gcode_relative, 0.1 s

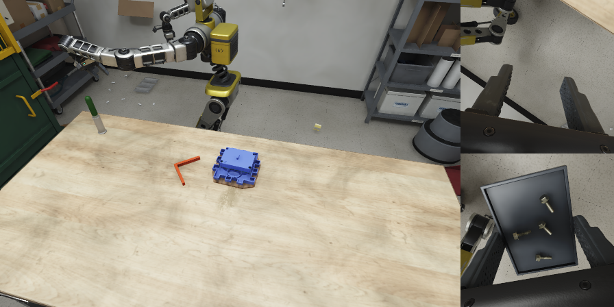R 433 -261 148, 0 0 -100, 63 -78 0, 78. L 485 381 272, -27 -37 -89, 90 24 -37, 55. Base. Camera -558 1401 983, 22 -67 -71, -95 -31 0

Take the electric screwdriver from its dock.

T1 G91 G1 X0.0 Y0.0 Z0.0 A0.0 B0.0 C0.0 S67.7
T2 G91 G1 X-1.6 Y19.8 Z4.8 A1.8 B-2.0 C-1.1 S54.8
